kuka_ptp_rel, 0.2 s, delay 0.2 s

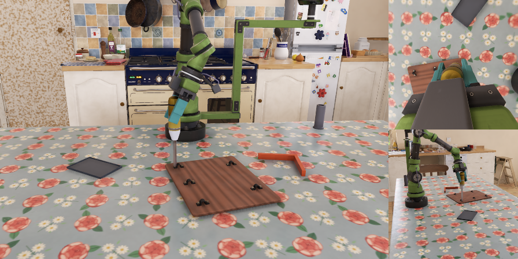R joints -20 4 -15 121 -48 64 83, 345 -63 177, 13 -43 -90, -97 -22 -3, 41. Camera 1259 -83 433, -95 9 -31, 9 100 1

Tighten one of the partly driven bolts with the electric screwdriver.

PTP_REL {A1 -0.04, A2 0.00, A3 0.03, A4 0.29, A5 -0.03, A6 -0.26, A7 0.33}
GRIP(1.4)
